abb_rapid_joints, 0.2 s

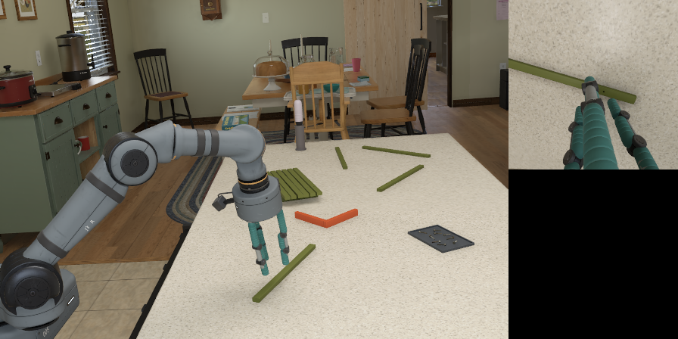R joints 36 -64 40 62 -13 80 -30, 607 185 66, 9 22 -97, 55 -83 -14, 46. Torso joints 552. Base. Camera 731 -1054 631, -11 96 -27, 99 9 -8
MoveAbsJ [36.1,-64.4,40.1,61.6,-13.3,80.3,-30.0], vmax, fine, tool0;
g_MoveTo 46.3;
Set_torso [552.2];
Set_base [0.0,0.0,0.0];

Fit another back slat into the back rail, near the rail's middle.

MoveAbsJ [26.5,-56.2,42.1,56.3,-20.6,89.0,-42.4], vmax, fine, tool0;
